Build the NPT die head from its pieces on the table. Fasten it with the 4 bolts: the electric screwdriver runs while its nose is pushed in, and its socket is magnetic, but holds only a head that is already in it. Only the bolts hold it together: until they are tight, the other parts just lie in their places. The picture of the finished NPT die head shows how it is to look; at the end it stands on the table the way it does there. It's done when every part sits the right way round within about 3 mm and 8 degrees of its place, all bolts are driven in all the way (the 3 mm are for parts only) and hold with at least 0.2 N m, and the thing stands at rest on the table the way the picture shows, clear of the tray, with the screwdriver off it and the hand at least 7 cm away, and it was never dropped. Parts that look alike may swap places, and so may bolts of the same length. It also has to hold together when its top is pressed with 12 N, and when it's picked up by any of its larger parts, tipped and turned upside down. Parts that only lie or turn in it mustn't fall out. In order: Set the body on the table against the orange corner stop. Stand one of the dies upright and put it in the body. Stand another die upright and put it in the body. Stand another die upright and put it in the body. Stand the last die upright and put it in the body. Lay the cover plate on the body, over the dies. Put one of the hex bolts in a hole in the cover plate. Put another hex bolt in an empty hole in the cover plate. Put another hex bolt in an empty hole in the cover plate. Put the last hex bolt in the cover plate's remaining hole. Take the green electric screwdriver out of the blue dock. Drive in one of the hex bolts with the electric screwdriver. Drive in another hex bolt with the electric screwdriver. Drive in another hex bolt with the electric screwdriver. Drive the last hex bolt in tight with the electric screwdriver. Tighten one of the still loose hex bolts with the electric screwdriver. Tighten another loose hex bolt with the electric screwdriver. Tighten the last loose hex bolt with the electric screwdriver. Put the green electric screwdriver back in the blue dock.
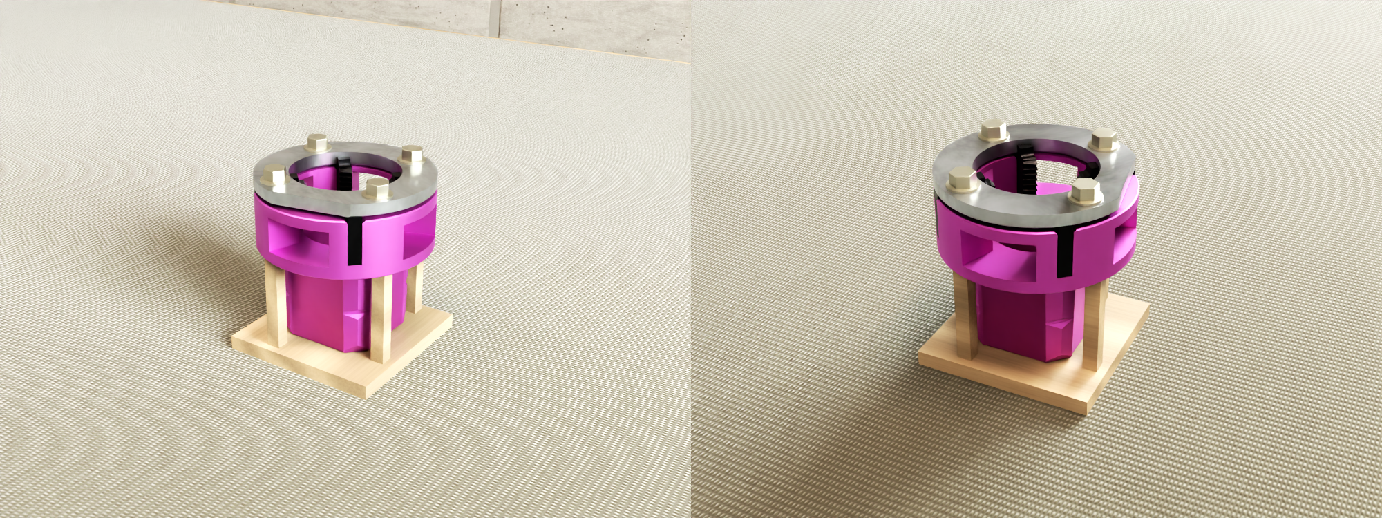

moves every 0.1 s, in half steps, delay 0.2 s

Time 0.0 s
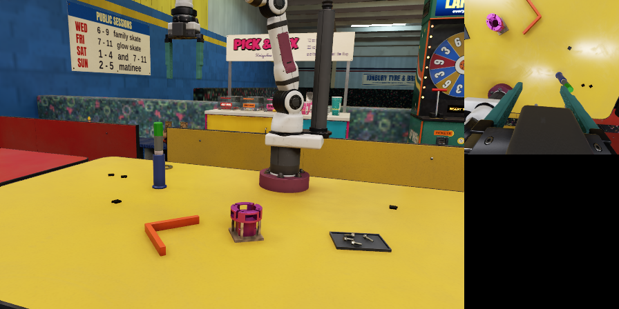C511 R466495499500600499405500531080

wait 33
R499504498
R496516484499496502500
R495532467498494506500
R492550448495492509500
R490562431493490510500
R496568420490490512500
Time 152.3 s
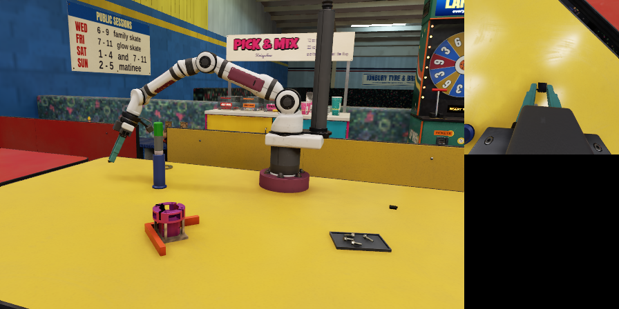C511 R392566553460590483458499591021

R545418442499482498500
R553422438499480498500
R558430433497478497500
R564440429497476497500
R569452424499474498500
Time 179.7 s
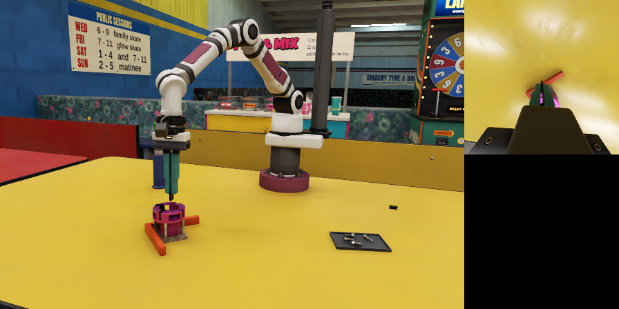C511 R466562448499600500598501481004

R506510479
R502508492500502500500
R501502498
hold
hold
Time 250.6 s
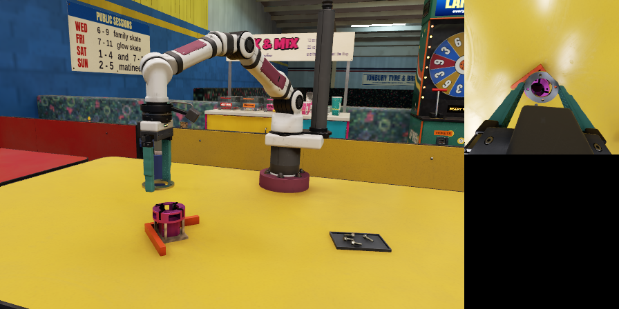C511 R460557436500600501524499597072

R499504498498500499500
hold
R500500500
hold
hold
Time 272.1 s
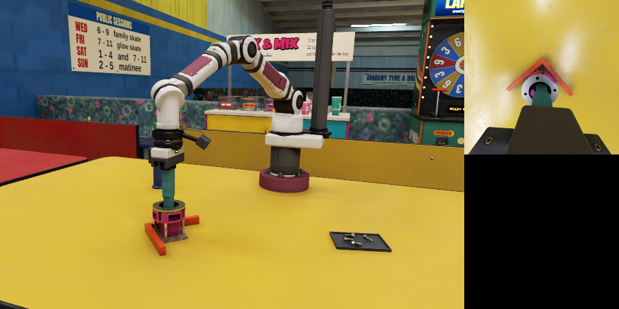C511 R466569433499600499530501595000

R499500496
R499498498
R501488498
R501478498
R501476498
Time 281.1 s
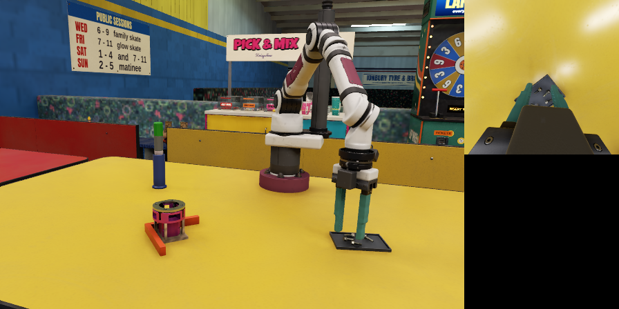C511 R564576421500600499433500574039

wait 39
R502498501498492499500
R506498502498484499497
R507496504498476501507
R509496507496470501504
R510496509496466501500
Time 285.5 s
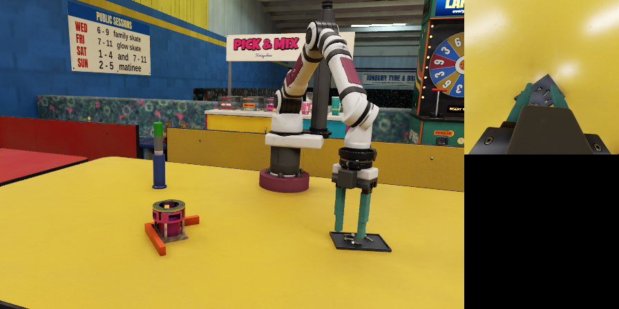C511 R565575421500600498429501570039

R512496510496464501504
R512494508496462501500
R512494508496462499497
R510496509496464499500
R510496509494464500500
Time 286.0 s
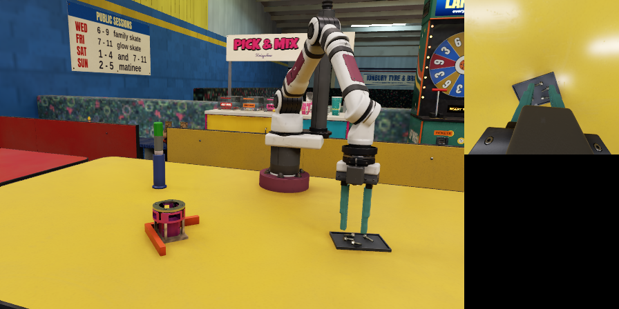C511 R568574423500600494410503543030

R512496510494462500500
R512494510496462501495
R510494509496462501500
R512496510496464501500
R512496510496464501500
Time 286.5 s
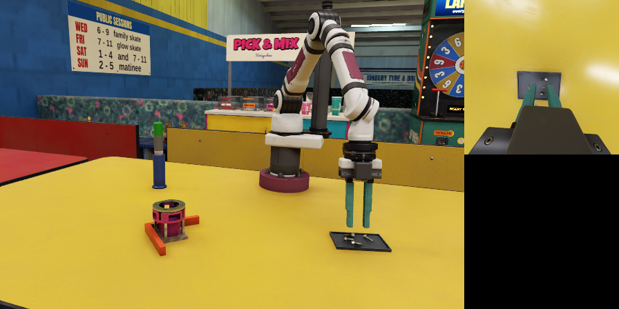C511 R571573426503599489400504509022

R512496510496462501500
R512496510496462501500
R512496510496462501503
R512498510496464499500
R512502510494464498500
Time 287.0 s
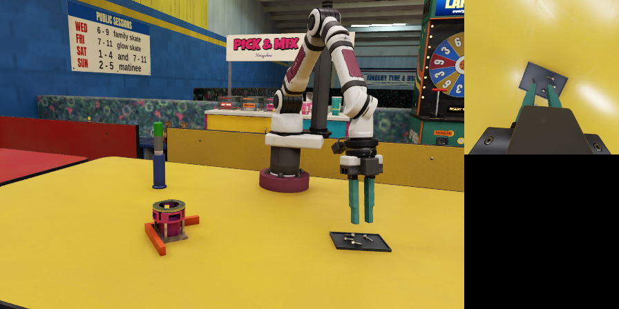C511 R574572428506599486404502472022

R510508509496466501500
R508512508496470501495
R507520506498480499500
R503526503498490499500
R501518502
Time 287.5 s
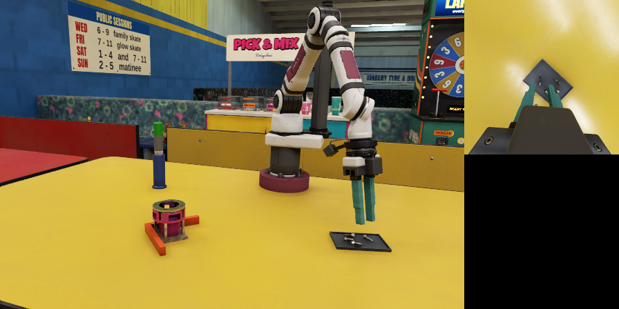C511 R577573431511598484418500443025

R499506502
R500500500500500500500
hold
hold
hold
hold
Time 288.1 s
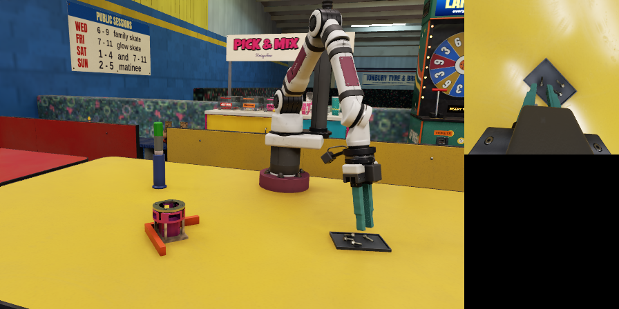C511 R578576432512598484421500439020

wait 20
R500500500500500500497
R500506500500500500507
R501516498
R501520498
R500518500
R500516500
R500516500
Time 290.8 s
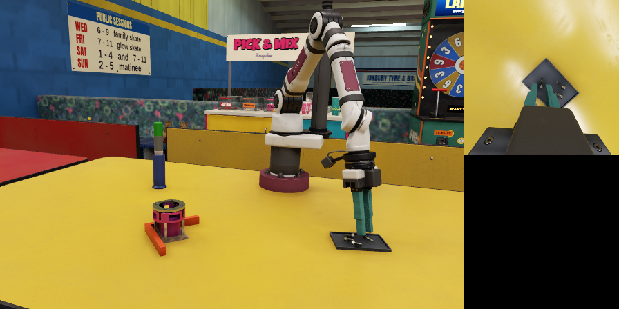C511 R578580431512598484421500439017

R500510500
R500504500
R500502500500500500493
hold
R500502500500500500493
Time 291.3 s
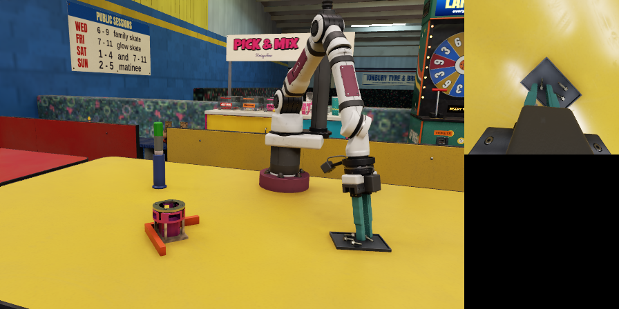C511 R578582431512598484421500439017

R500502500500500500496
hold
R500502500500500500496
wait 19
R498498499
R494482498501496502500
R486466498505492505500
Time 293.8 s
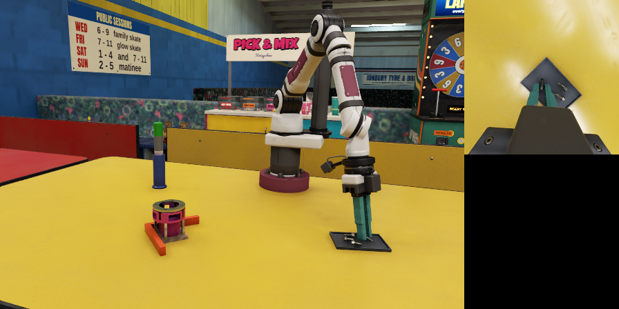C511 R578582431512598484421500439011

R468466495507484510500
R448472492510478517500
R432476491512474522500
R424482491514474525500
R416492489513478527500
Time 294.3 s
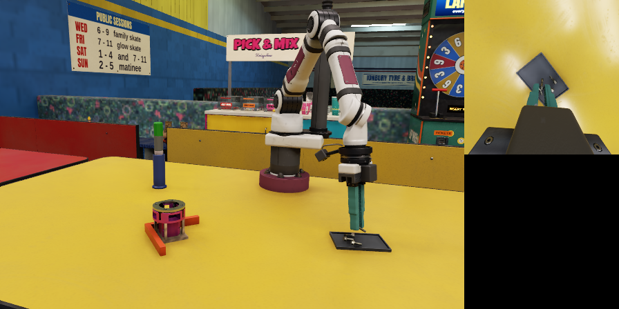C511 R569575430504600491430497428011

R408498489513480529500
R403498489515480529500
R399496490516480532500
R397496490516482533500
R394494491514486533500
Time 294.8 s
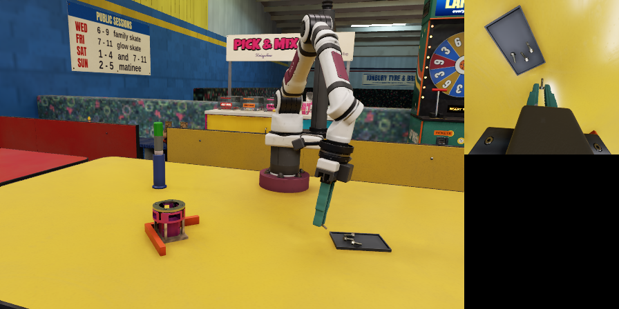C511 R547573428484599503446493416011

R394492491516488533500
R394488491515488535500
R392484492515488535500
R391480494517490536500
R393478495517492536500
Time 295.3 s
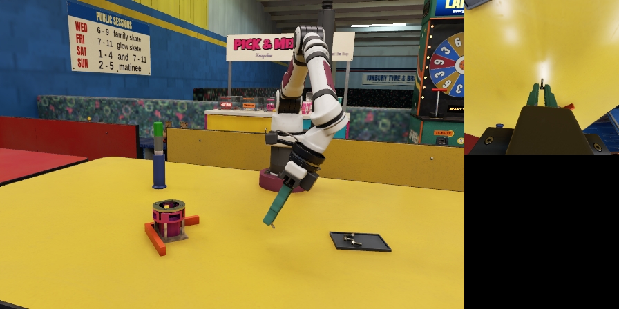C511 R519571425455589513460493409011

R397474496515494535500
R401470499515496535500
R402466500514496537500
R406464503514498537500
R412466504515500535500
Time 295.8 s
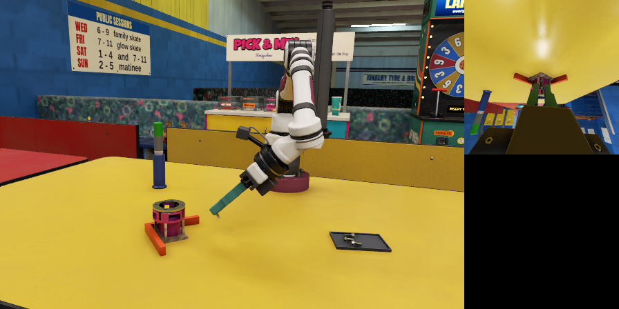C511 R490564424430568522468496405011

R424472505514500533500
R442484507509500527500
R465502505506500516500
R483514501504500509500
hold
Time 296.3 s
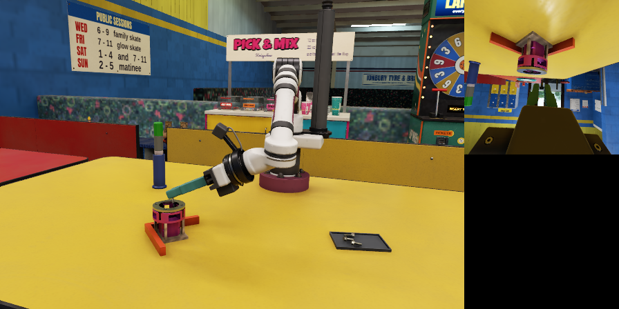C511 R468556426414542528468498405011

R498504499
hold
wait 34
R500502500
R500506500
R500508500
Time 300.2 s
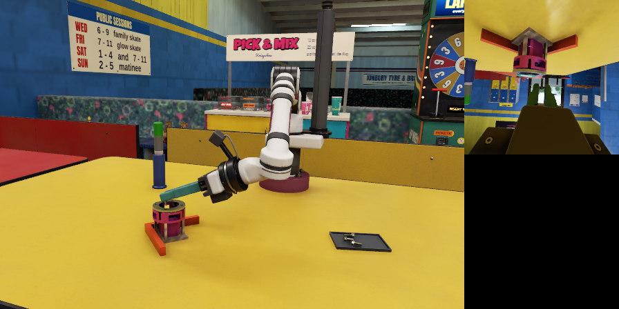C511 R465558426412538529468498405011

R500508500
R500506500
R498504499
R498504499
hold
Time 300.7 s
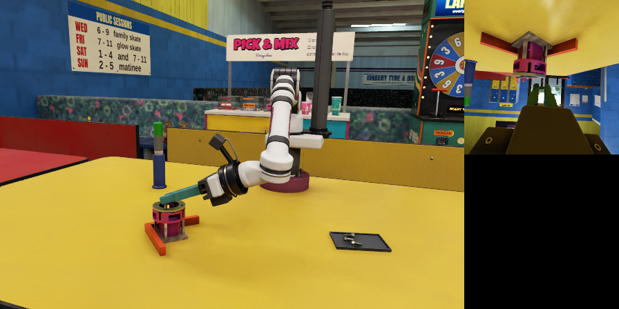C511 R465560426412538529468498405011

R498502499
R498504499
R500506500
R500506500
R500506500
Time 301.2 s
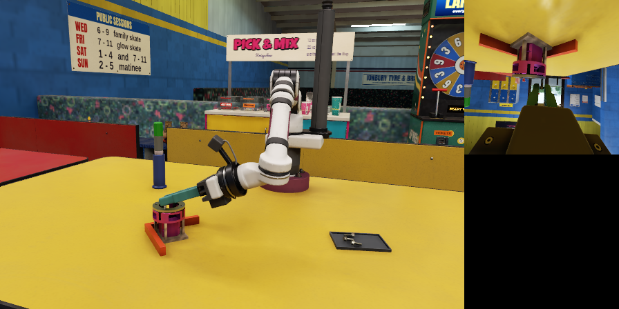C511 R465561426412538529468498405011

R500506500
R500506500
R500506500
R502506501
hold
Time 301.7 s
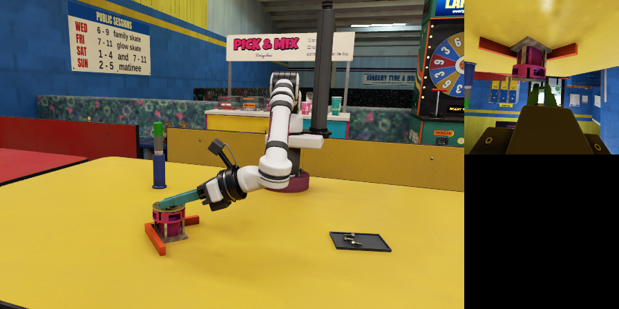C511 R465562426412538529468498405011

R500500500500500500514
R500500500501500498506
hold
hold
hold
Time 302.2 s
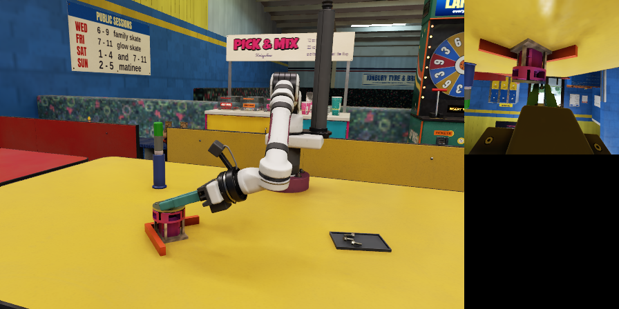C511 R465563426412538529468499405012

hold
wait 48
R507488498499500498500
R513472497499498496500
R535476495500494485500
R558488492499492473504
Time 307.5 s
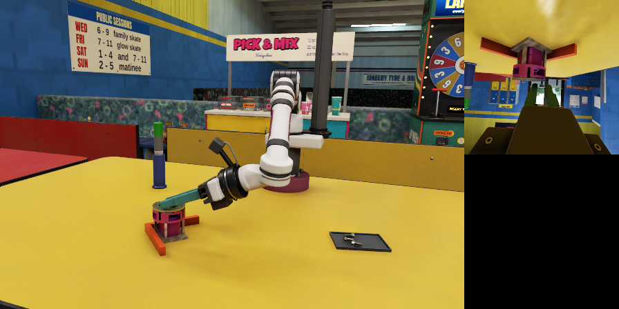C511 R467560426413540528469499405017

R574500490497492466500
R580510489498490464500
R584514490498490462500
R586516491498490462500
R588516491498488462500
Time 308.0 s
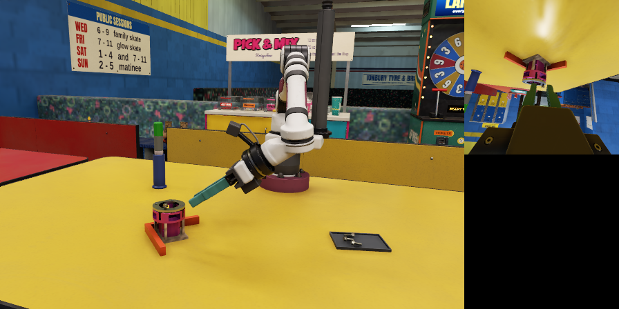C511 R484560423424561520478504403021

R587516493496490462500
R591516494497490460503
R594516497499490460500
R596516498498490462500
R596514500498488462497
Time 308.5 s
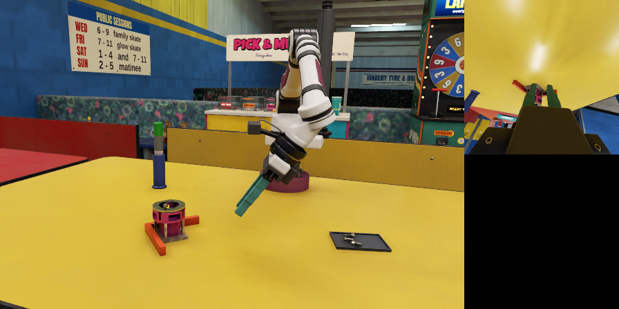C511 R508564421447584512490507401021

R596514504499488460500
R598514507497490460500
R597512511497490460500
R596510513498488462500
R598512515498488462500
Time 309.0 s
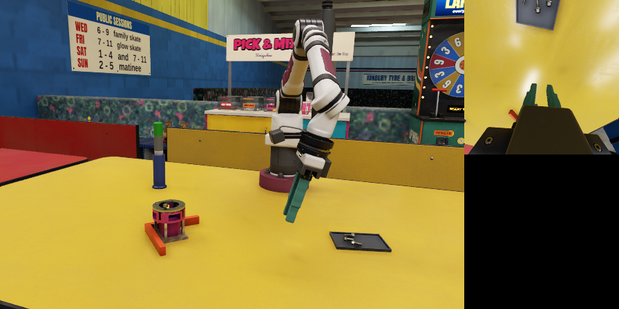C511 R534568423478597505503506400021

R595514516499490460500
R588518519498490462500
R580522518497490466500
R554528513498494477500
R525532507499496487500
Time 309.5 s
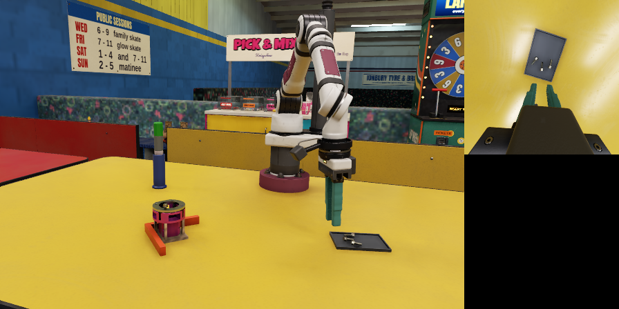C511 R559572427510599503515501401021

R510524503500498494500
hold
hold
hold
hold
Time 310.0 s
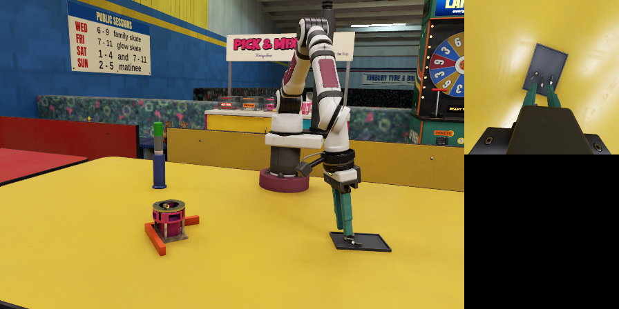C511 R565577429518598503518499402021

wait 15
R498504499500500500494
R494512498
R492516498500502500500
R496516499
R498516499
R500514500
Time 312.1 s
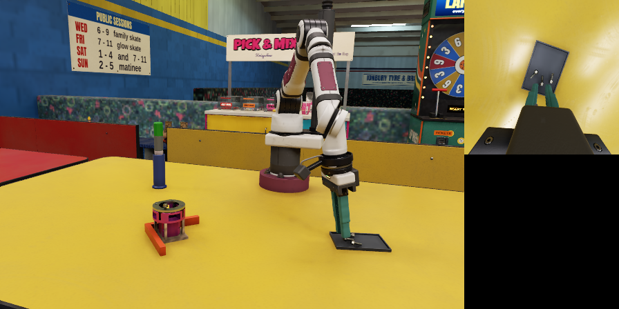C511 R564579428519598503517499401015

R500510500
hold
R502500501
R506500502
R508502500
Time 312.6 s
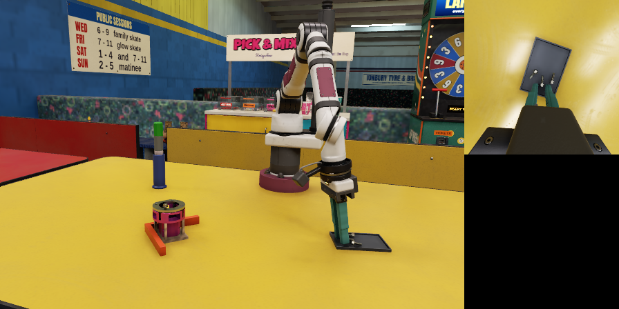C511 R564582428519598502517499401015

R506502500
R504502501
hold
hold
R500502500501500498494
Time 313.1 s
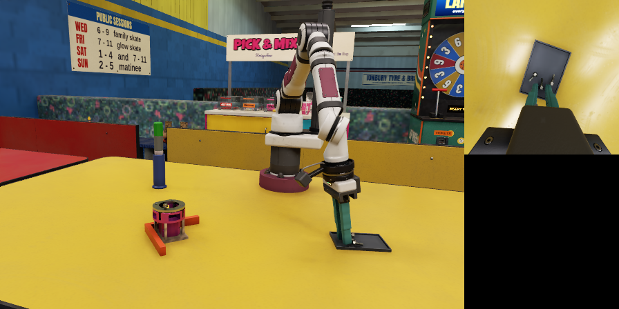C511 R565582428518598502517499401015

hold
R500502500500500500500
R501502498500500500496
hold
R500502500498500499496
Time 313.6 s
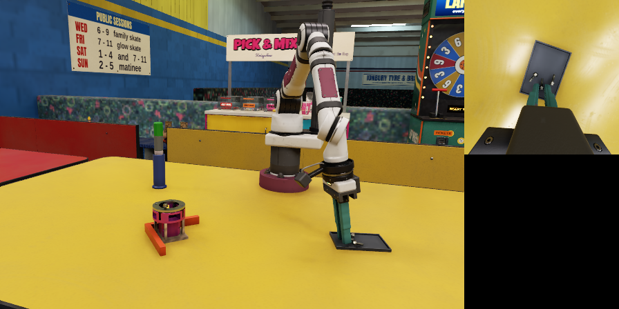C511 R565582429519598503517500401011

hold
hold
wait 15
R496492501501500502500
R488474499500500506500
R469464493498502514500
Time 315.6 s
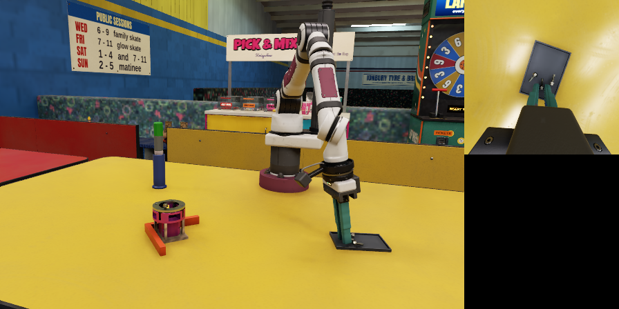C511 R565582429519598502517499401011

R443466490499504525500
R424472489500506531500
R416474489498506537500
R413478490497506539500
R411480492497504539500
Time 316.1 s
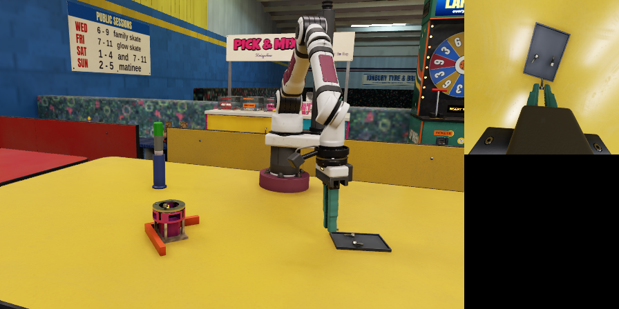C511 R554574427504600501514501401011

R410480493497504539500
R410480495497506539500
R411480500497506539500
R410478502497506541500
R412478504499506541500
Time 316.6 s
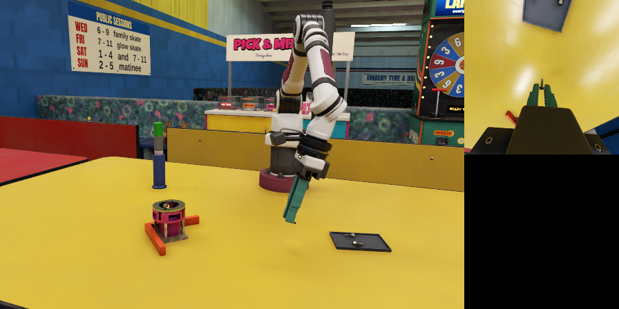C511 R530569425470595500508502400011

R411476506499506539500
R412476509497506539500
R414476509497506539500
R416476510497504539500
R418476512497504539500
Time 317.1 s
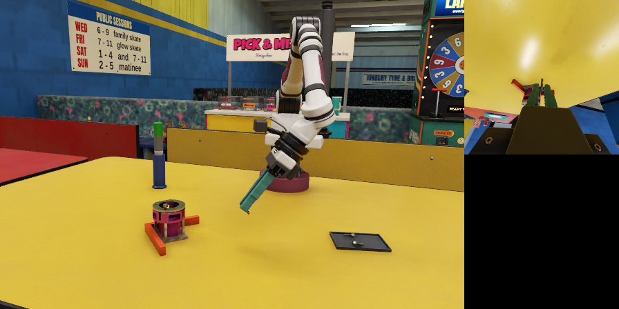C511 R505563426439579500502502400011

R421478515499506539500
R423478516499506541500
R431482516498504537500
R442490515497504532500
R457502511497504524500
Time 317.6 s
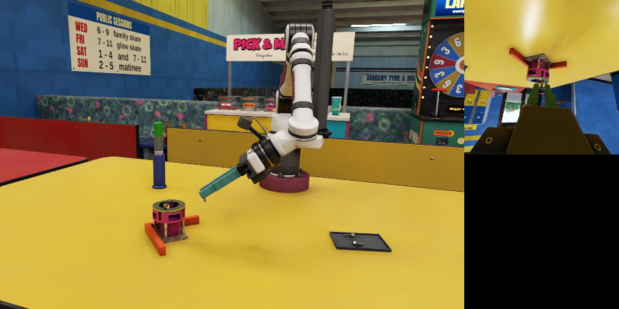C511 R483557430416554503496500400011

R476514506500502515500
R489516503
hold
hold
hold
